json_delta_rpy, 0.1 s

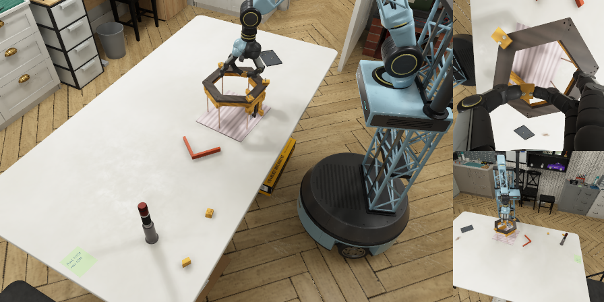R 671 18 249, 5 -1 -100, 98 -21 5, 16, tips 0 -23 158, 30 95 176, 0 16 160, -30 94 176. Base. Camera 581 1306 1154, 9 -67 -73, -99 -13 0

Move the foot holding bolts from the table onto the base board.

{"arm": {"position": {"x": 13.3, "y": 12.9, "z": -0.4}, "rotation": {"roll": 0.0, "pitch": 0.2, "yaw": -2.2}, "grip": 0.01}}
